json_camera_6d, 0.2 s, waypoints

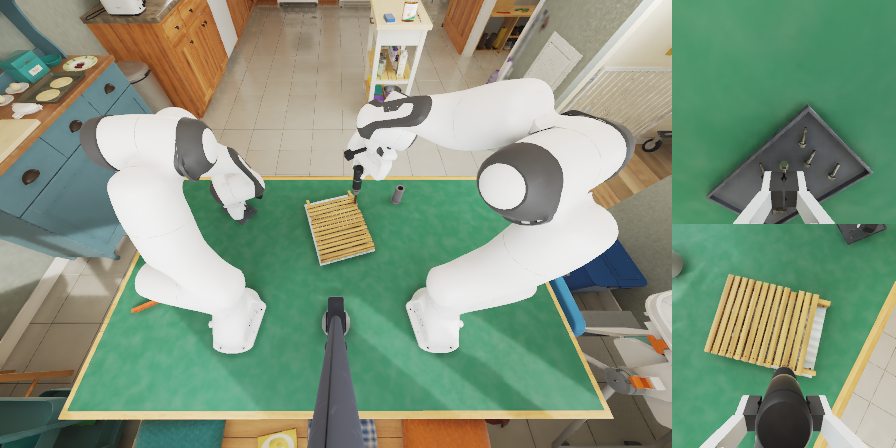R 87 -201 849, -41 65 64, -50 -75 43, 36. L -433 -84 1048, 0 50 87, 15 86 -49, 2. Head 0 60. Camera 1656, 0 -50 -87
{"right": {"position": [0.087, -0.201, 0.849], "rotation": [-0.764, 0.145, -0.628, -0.500, -0.749, 0.435], "gripper": 0.036}, "left": {"position": [-0.433, -0.084, 1.048], "rotation": [0.989, -0.129, 0.072, 0.148, 0.857, -0.493], "gripper": 0.002}, "head": [-0.001, 1.048]}

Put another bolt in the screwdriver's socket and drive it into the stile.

{"right": {"position": [0.087, -0.198, 0.853], "rotation": [-0.765, 0.148, -0.627, -0.499, -0.751, 0.432], "gripper": 0.026}, "left": {"position": [-0.431, -0.085, 1.048], "rotation": [0.989, -0.133, 0.065, 0.148, 0.857, -0.495], "gripper": 0.000}, "head": [-0.002, 1.049]}
